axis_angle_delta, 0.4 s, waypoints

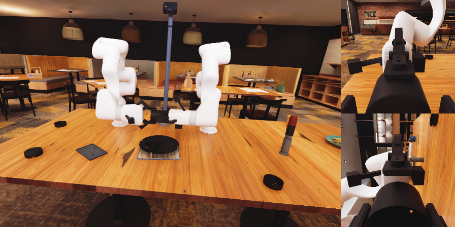R 436 -17 214, 0 100 0, 0 0 -100, 61. L 438 17 215, 0 -100 0, -100 0 0, 89. Camera 1243 126 488, -95 -6 -30, -8 100 4

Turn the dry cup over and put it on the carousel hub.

right position: 0.1 -0.7 0.2; rotation: -0.65 -0.76 0.02 2.0; gripper: 5.1
left position: 0.1 1.9 0.0; rotation: 0.35 0.93 -0.07 0.8; gripper: 8.9
